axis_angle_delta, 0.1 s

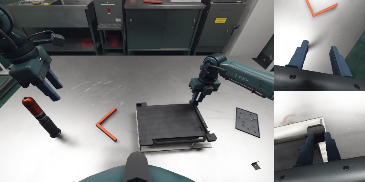R 543 -292 854, 0 0 -100, 7 -100 0, 23. L 400 247 1049, 5 -16 -99, -96 -26 0, 44. Base. Head 0 44. Camera 111 0 1327, 72 0 -69, 0 -100 0

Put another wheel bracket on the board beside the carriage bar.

right position: 0.0 0.0 0.0; rotation: -0.27 0.96 -0.01 0.2; gripper: 2.0
left position: 0.0 0.0 0.0; gripper: 4.0
base: 0.0 0.0 0.0
